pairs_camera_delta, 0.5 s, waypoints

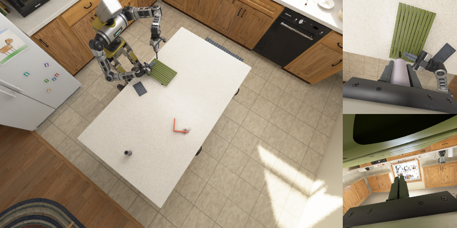R -180 -530 1485, 71 -62 33, -69 -70 19, 2. L -138 -604 1320, -4 30 95, -58 77 -26, 34. Base. Camera 1364, 4 -30 -95

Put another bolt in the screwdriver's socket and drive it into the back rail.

R: position x=+17 y=-21 z=+12 rotation rx=+0.2 ry=+0.5 rz=-0.2 grip=-2 | L: position x=-1 y=+1 z=+6 grip=-10 | base forward=+0 left=+0 turn_left=+0.0
